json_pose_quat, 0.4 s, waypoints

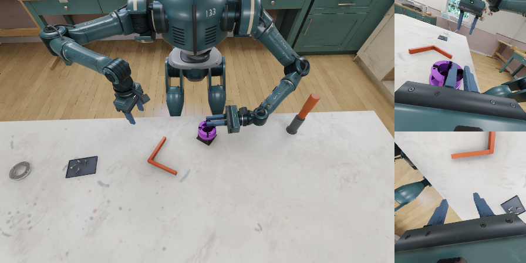R 401 -238 142, 0 0 -100, 94 -34 0, 60. L 400 51 85, -1 -99 -11, -100 0 8, 15. Base. Camera 881 -4 724, -56 0 -83, 3 100 -1
{"right": {"position": [0.401, -0.238, 0.142], "rotation": [0.001, 0.817, 0.577, 0.000], "gripper": 0.060}, "left": {"position": [0.400, 0.051, 0.085], "rotation": [0.491, 0.546, -0.508, 0.451], "gripper": 0.015}, "base": [0.000, 0.000, 0.000]}

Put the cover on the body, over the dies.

{"right": {"position": [0.402, -0.238, 0.143], "rotation": [-0.003, 0.818, 0.575, 0.001]}, "left": {"rotation": [0.488, 0.549, -0.511, 0.447], "gripper": 0.030}, "base": [0.001, 0.000, 0.000]}
